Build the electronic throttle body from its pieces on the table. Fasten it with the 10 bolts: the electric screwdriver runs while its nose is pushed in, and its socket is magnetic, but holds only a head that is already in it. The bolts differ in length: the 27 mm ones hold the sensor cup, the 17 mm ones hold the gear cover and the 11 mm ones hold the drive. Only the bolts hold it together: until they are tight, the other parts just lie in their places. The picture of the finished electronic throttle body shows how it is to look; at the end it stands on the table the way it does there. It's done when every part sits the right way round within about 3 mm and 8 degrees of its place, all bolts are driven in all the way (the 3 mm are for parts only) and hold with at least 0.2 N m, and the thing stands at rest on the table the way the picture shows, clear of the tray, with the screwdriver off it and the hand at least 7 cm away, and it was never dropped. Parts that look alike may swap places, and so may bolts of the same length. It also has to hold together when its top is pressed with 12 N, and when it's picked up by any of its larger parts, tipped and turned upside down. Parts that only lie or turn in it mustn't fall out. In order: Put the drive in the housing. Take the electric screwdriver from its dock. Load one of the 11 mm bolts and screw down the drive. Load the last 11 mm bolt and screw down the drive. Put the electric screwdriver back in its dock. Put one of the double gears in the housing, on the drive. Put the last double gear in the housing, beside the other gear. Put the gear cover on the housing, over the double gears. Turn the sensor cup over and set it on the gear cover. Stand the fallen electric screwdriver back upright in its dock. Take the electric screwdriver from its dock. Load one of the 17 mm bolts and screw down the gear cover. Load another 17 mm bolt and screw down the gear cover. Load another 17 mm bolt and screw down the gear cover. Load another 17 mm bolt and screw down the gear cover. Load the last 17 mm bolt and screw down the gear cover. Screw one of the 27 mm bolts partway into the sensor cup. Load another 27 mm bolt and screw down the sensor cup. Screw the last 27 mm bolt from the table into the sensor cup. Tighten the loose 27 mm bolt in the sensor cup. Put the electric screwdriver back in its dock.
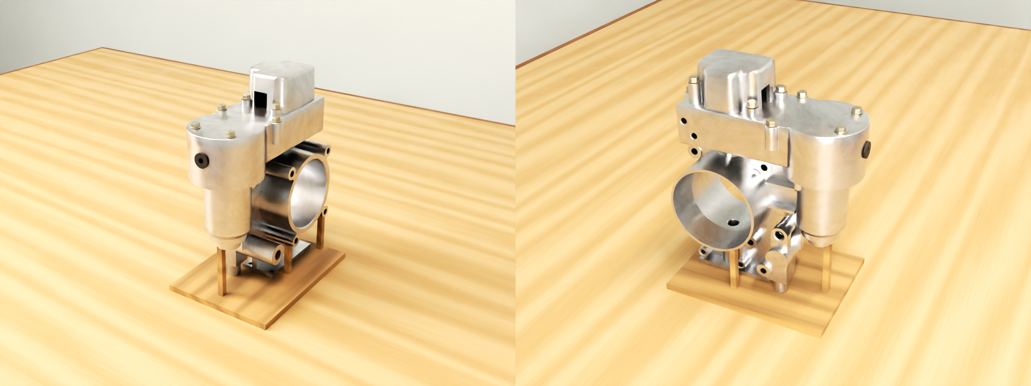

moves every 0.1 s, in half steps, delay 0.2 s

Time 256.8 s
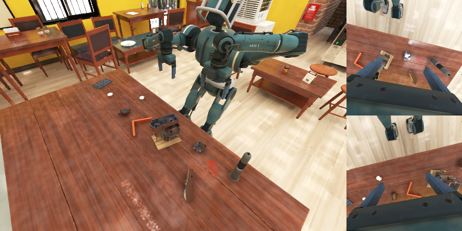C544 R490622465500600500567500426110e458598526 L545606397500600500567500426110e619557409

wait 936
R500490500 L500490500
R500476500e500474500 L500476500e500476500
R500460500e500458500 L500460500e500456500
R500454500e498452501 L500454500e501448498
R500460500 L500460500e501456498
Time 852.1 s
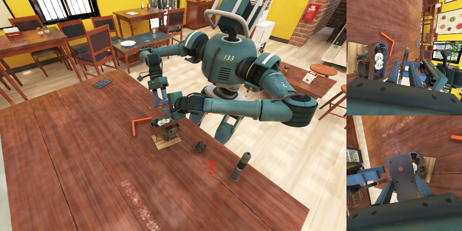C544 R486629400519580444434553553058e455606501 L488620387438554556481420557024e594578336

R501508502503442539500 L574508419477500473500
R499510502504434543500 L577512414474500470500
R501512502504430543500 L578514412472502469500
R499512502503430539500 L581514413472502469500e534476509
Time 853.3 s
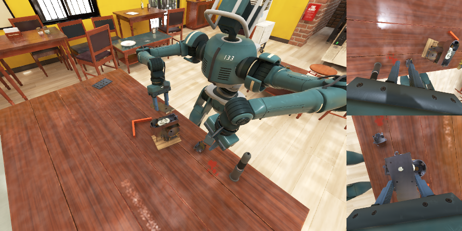C544 R486635402510596475432489428058e455600484 L536624334484598515451479584024e619566339

R499510502511420517500 L532502461487500485500e501508498
R499510502513422515500 L520502475491500490500
R499512502512426513500 L509502489
R501512502511434509500 L503500497
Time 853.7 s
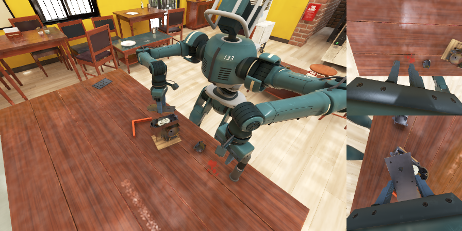C544 R485638402506599488486489402058e456598477 L547625322498600502449497586024e620567339

R501512502511448507500
R500512500507462504500
R500510500505476503500
R501510502502488501500
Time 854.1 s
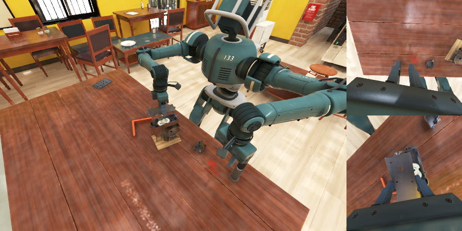C544 R485641403501600499534499406058e457597472 L548625320500600500449500586024e621567338

hold
hold
hold
hold
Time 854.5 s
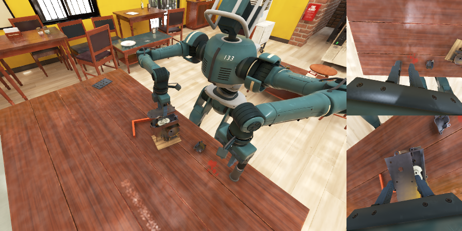C544 R485643403500600501545501410058e458598471 L548625320500600500449500586024e621567338

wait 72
R499500498
R502500493
R507502488
R512504478
R516506470
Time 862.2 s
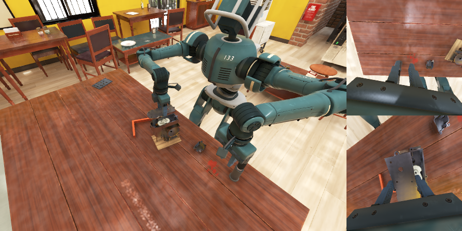C544 R485643402500600501544501410058e458598471 L548625320500600500449500586024e621567338

R516508470
R511510474498500501500
R506508484
R502506493
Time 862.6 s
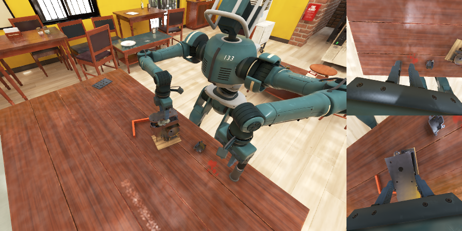C544 R488644396500600501544501410058e460598465 L548625320500600500449500586024e621567338

hold
hold
R500500500
hold
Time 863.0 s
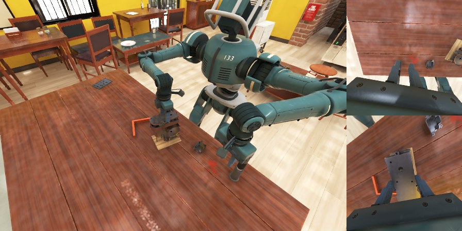C544 R489645394500600500544501410058e461599463 L548625320500600500449500586024e621567338

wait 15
R500504500
R502508501
R502510501
R500510500
R499508498
